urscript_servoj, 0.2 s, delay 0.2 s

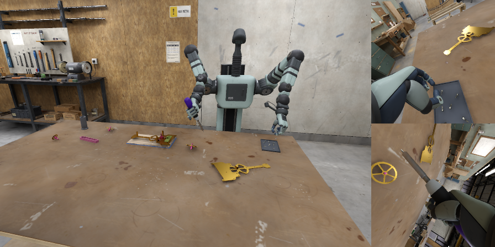R joints 157 22 9 125 31 30 -67, 538 -339 187, 38 -72 -58, 86 50 -5, 0, tips 30 55 85, 17 30 59, 4 30 59, -8 26 55. L joints 144 21 17 120 13 8 12, 506 153 87, -4 -37 -93, -97 -20 12, 5, tips 14 -27 91, 15 -53 92, 6 -37 62, -8 -34 55. Torso joints 606. Base. Camera 1568 -277 526, -94 -6 -34, -6 100 0
servoj([2.7411, 0.3898, 0.1571, 2.1757, 0.5402, 0.5244, -1.1629]) # right
rq_move(255) # right
set_thumb([0.030, 0.055, 0.085]) # right
set_index([0.017, 0.030, 0.059]) # right
set_middle([0.004, 0.030, 0.059]) # right
set_ring([-0.008, 0.026, 0.055]) # right
servoj([2.5124, 0.3623, 0.2902, 2.0993, 0.2277, 0.1360, 0.2010]) # left
rq_move(239) # left
set_thumb([0.014, -0.027, 0.091]) # left
set_index([0.015, -0.053, 0.092]) # left
set_middle([0.006, -0.037, 0.062]) # left
set_ring([-0.008, -0.034, 0.055]) # left
set_torso([0.606])
set_base([0.000, 0.000, 0.0000])

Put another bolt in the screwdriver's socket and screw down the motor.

servoj([2.7457, 0.3561, 0.0128, 2.1383, 0.6518, 0.5674, -1.1602]) # right
set_thumb([0.029, 0.061, 0.081]) # right
set_index([0.018, 0.037, 0.045]) # right
set_middle([0.004, 0.037, 0.046]) # right
set_ring([-0.008, 0.036, 0.040]) # right
servoj([2.5419, 0.3077, 0.2738, 2.1013, 0.2587, 0.1355, 0.1182]) # left
rq_move(238) # left
